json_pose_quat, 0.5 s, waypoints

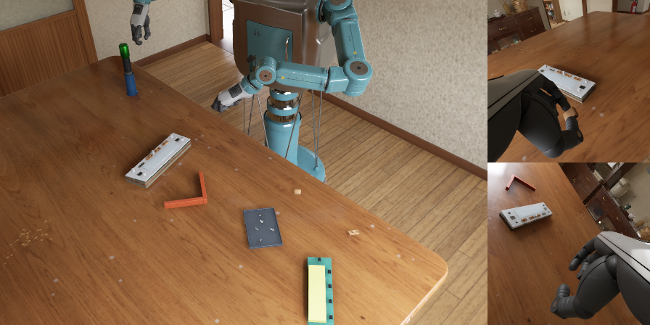R 431 -371 262, 0 0 -100, 97 26 0, 15, tips 17 26 107, 17 68 108, 6 43 74. L 499 37 150, -26 -39 -88, -88 48 5, 4, tips 18 -33 106, 19 -60 107, 7 -44 66. Base. Camera 1599 821 1044, -64 -42 -64, -54 84 -1
{"right": {"position": [0.431, -0.371, 0.262], "rotation": [0.001, -0.610, -0.793, 0.000], "gripper": 0.015, "thumb": [0.017, 0.026, 0.107], "index": [0.017, 0.068, 0.108], "middle": [0.006, 0.043, 0.074]}, "left": {"position": [0.499, 0.037, 0.150], "rotation": [0.218, 0.499, -0.832, 0.102], "gripper": 0.004, "thumb": [0.018, -0.033, 0.106], "index": [0.019, -0.060, 0.107], "middle": [0.007, -0.044, 0.066]}, "base": [0.000, 0.000, 0.000]}

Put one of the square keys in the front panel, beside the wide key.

{"right": {"position": [0.441, -0.329, 0.262], "rotation": [0.102, -0.640, -0.759, -0.059], "gripper": 0.017, "thumb": [0.017, 0.025, 0.106], "index": [0.017, 0.069, 0.108], "middle": [0.006, 0.043, 0.073]}, "left": {"position": [0.501, 0.026, 0.185], "rotation": [0.229, 0.385, -0.859, 0.247], "gripper": 0.000, "thumb": [0.018, -0.037, 0.105], "index": [0.019, -0.057, 0.105]}}
